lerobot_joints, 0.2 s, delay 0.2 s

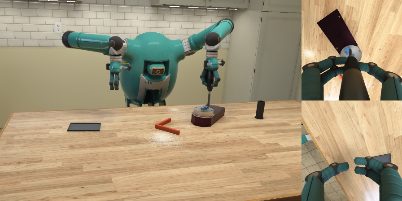R joints 101 91 -65 117 102 -90 69, 448 -303 153, -1 1 -100, 95 -32 -1, 11, tips 0 -14 129, 12 13 131, -12 13 131. L joints 142 55 -113 81 -60 74 55, 593 155 191, 5 1 -100, 98 17 5, 19, tips 0 20 129, 12 -17 130, -12 -14 130. Torso joints 386. Base. Camera 1915 -524 527, -92 26 -28, 26 97 4
{"right_j1.pos": 100.7, "right_j2.pos": 91.4, "right_j3.pos": -65.2, "right_j4.pos": 117.1, "right_j5.pos": 101.7, "right_j6.pos": -89.5, "right_j7.pos": 69.3, "right_grip.pos": 8, "right_thumb_x.pos": 0.0, "right_thumb_y.pos": -14.4, "right_thumb_z.pos": 129.2, "right_index_x.pos": 11.5, "right_index_y.pos": 13.3, "right_index_z.pos": 130.5, "right_middle_x.pos": -11.5, "right_middle_y.pos": 13.2, "right_middle_z.pos": 130.7, "left_j1.pos": 141.5, "left_j2.pos": 54.7, "left_j3.pos": -113.5, "left_j4.pos": 80.9, "left_j5.pos": -60.1, "left_j6.pos": 74.4, "left_j7.pos": 55.1, "left_grip.pos": 15, "left_thumb_x.pos": 0.0, "left_thumb_y.pos": 20.3, "left_thumb_z.pos": 129.0, "left_index_x.pos": 11.5, "left_index_y.pos": -17.2, "left_index_z.pos": 130.1, "left_middle_x.pos": -11.5, "left_middle_y.pos": -14.2, "left_middle_z.pos": 130.2, "t1.pos": 385.7, "forward.pos": 0.0, "left.pos": 0.0, "turn_left.pos": 0.0}

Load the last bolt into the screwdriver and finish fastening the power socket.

{"right_j1.pos": 100.7, "right_j2.pos": 91.3, "right_j3.pos": -65.2, "right_j4.pos": 117.0, "right_j5.pos": 101.7, "right_j6.pos": -89.5, "right_j7.pos": 69.3, "right_grip.pos": 8, "right_thumb_x.pos": 0.0, "right_thumb_y.pos": -14.4, "right_thumb_z.pos": 129.1, "right_index_x.pos": 11.5, "right_index_y.pos": 13.3, "right_index_z.pos": 130.4, "right_middle_x.pos": -11.5, "right_middle_y.pos": 13.4, "right_middle_z.pos": 130.6, "left_j1.pos": 140.8, "left_j2.pos": 54.7, "left_j3.pos": -113.6, "left_j4.pos": 81.4, "left_j5.pos": -60.6, "left_j6.pos": 73.5, "left_j7.pos": 55.5, "left_grip.pos": 3, "left_thumb_x.pos": 0.0, "left_thumb_y.pos": 7.1, "left_thumb_z.pos": 122.5, "left_index_x.pos": 11.5, "left_index_y.pos": -4.2, "left_index_z.pos": 123.1, "left_middle_x.pos": -11.5, "left_middle_y.pos": -6.3, "left_middle_z.pos": 126.5, "t1.pos": 385.8, "forward.pos": 0.0, "left.pos": 0.0, "turn_left.pos": 0.0}
